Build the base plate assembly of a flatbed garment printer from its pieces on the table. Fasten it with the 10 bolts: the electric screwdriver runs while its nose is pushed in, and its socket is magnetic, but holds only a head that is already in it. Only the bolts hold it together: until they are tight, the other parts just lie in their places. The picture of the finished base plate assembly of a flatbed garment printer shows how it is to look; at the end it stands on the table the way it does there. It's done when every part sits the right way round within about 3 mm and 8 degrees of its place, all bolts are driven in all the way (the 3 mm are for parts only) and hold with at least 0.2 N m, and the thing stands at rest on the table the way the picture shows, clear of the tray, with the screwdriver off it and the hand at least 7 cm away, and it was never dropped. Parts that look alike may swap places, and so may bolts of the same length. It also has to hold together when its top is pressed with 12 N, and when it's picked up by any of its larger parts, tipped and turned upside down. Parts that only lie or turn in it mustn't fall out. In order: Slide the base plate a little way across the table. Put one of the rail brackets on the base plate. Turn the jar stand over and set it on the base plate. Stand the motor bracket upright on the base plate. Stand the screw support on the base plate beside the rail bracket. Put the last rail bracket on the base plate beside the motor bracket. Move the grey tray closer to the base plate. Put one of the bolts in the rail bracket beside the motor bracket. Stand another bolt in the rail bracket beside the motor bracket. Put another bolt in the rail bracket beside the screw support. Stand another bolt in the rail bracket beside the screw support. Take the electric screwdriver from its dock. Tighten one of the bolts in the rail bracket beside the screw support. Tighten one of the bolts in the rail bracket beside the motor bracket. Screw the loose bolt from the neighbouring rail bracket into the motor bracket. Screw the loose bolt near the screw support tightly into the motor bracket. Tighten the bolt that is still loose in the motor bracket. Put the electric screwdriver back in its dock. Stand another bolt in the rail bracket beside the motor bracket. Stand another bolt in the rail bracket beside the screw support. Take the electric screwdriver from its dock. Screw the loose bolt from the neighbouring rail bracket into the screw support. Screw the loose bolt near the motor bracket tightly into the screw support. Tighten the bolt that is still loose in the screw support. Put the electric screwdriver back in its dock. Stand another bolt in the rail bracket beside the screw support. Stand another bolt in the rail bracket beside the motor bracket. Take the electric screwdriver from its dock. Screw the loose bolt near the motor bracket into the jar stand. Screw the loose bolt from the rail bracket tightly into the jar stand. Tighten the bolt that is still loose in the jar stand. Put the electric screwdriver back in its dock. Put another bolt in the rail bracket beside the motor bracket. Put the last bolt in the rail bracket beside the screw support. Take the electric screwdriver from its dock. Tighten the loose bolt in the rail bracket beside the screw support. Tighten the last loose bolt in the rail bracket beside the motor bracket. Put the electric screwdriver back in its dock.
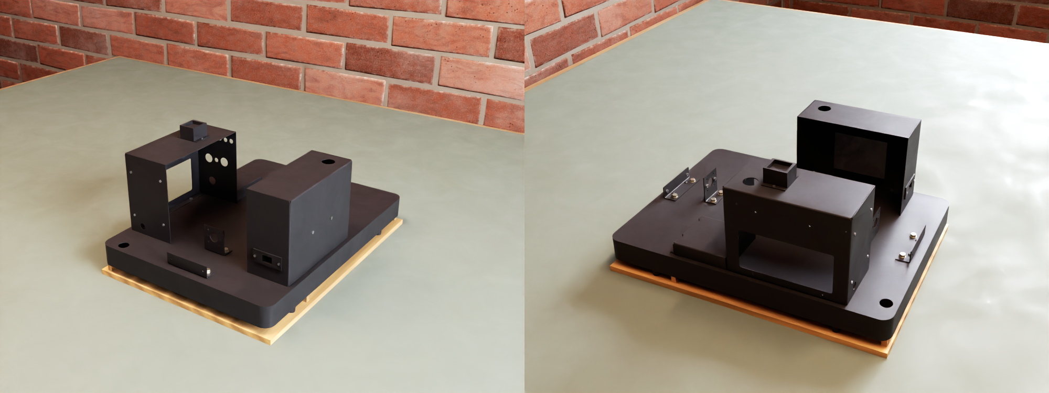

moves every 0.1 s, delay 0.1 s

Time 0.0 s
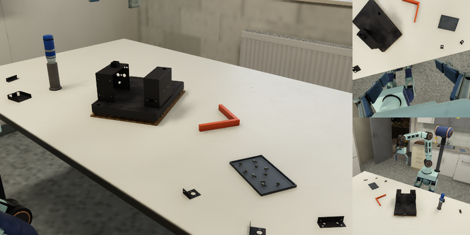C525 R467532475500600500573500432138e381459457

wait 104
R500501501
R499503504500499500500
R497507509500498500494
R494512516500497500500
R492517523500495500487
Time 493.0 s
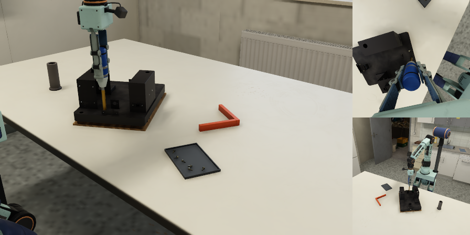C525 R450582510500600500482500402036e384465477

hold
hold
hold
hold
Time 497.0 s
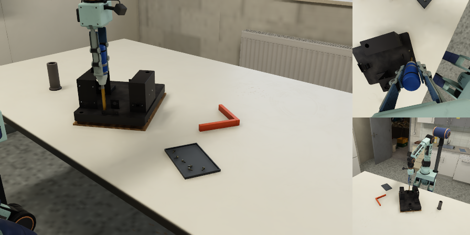C525 R449580510500600500482500402036e383464475

hold
hold
hold
hold
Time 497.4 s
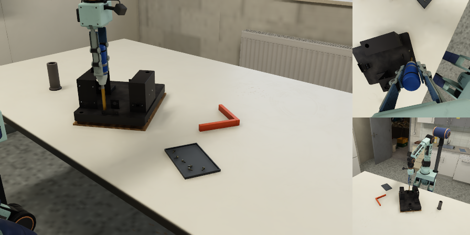C525 R449580510500600500482500402036e383464475

hold
hold
hold
hold
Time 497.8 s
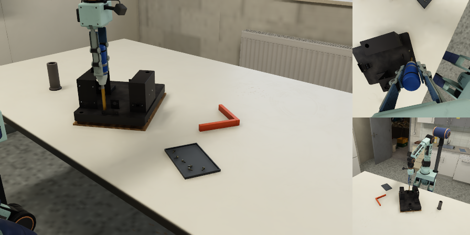C525 R449580510500600500482500402036e383464475

hold
hold
hold
hold
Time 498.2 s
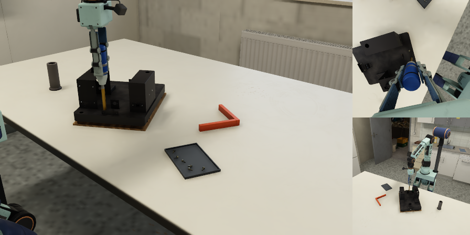C525 R449580510500600500482500402036e383464475

hold
hold
hold
hold
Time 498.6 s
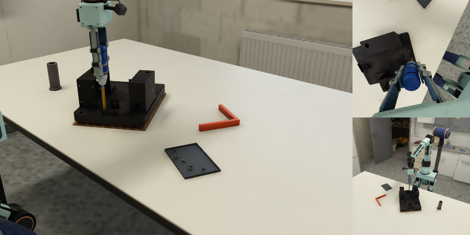C525 R449580510500600500482500402036e383464475

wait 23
R501495500
R502491500
R508487498
R515486496
R521487496
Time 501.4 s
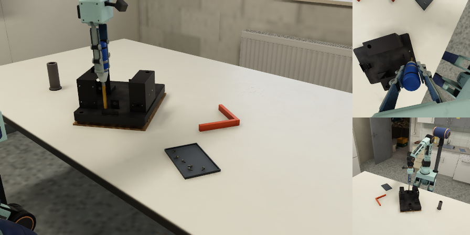C525 R452576510501600500482500402036e384464475

R524489496
R520493497
R514496498
R507498499
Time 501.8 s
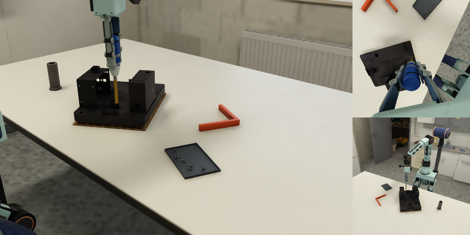C525 R462573508500600500482500402036e387466479

hold
hold
hold
hold
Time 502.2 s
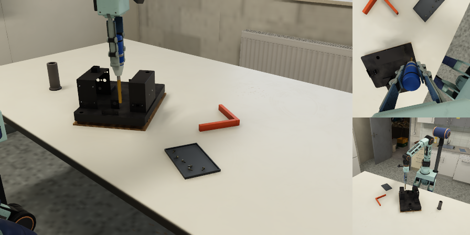C525 R462573508500600500482500402036e388466479

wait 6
R497501501
R495504501
R494508501
R494511501
